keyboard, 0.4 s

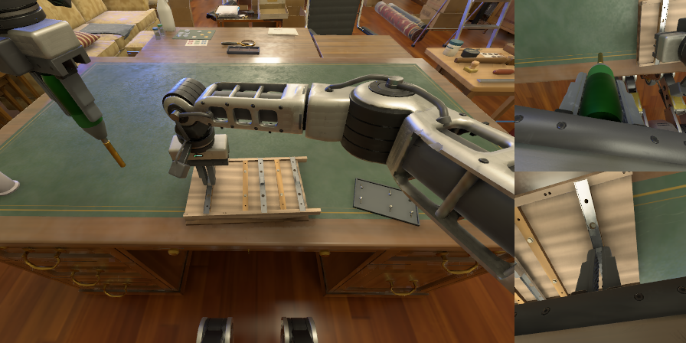R -116 406 317, 0 100 1, -100 0 -4, 7. L -287 201 300, 0 100 0, 95 0 -31, 38. Base. Head 0 50. Camera 463, 0 77 64, 100 0 0

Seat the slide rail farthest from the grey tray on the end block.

R> a1 f3 s1 x6 L> x38
